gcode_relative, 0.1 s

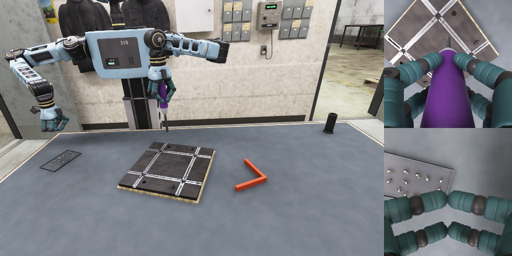R 327 -294 117, -3 -1 -100, -100 7 3, 0, tips 19 -8 106, 19 8 105, -19 7 106, -19 -8 105. L 387 238 283, 0 1 -100, -54 84 1, 10, tips 19 13 129, 19 -13 129, -19 -12 130, -19 12 129. Base. Camera 1162 385 548, -89 -4 -46, -2 100 -5

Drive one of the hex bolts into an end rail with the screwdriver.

T1 G91 G1 X-2.1 Y0.6 Z-6.4 A-0.3 B0.2 C-6.0 S5.1
T1 M100 (thumb) 0.0 -2.7 2.1
T1 M100 (index) 0.0 3.5 3.2
T1 M100 (middle) 0.0 3.7 2.9
T1 M100 (ring) 0.0 -3.2 2.9
T2 G91 G1 X2.7 Y-15.8 Z-2.5 A0.0 B0.0 C0.0 S0.0
